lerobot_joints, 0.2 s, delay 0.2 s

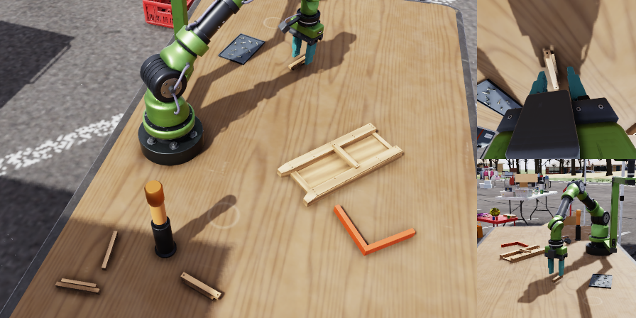R joints -45 48 18 78 -34 66 -9, 282 432 37, 0 0 -100, 85 -53 0, 42. Camera 374 -795 888, -16 65 -74, 97 24 1
{"j1.pos": -45.2, "j2.pos": 48.0, "j3.pos": 18.4, "j4.pos": 78.1, "j5.pos": -34.0, "j6.pos": 65.9, "j7.pos": -8.8, "grip.pos": 45}

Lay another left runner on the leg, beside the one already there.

{"j1.pos": -47.6, "j2.pos": 47.4, "j3.pos": 14.5, "j4.pos": 78.2, "j5.pos": -30.3, "j6.pos": 65.3, "j7.pos": -10.8, "grip.pos": 45}
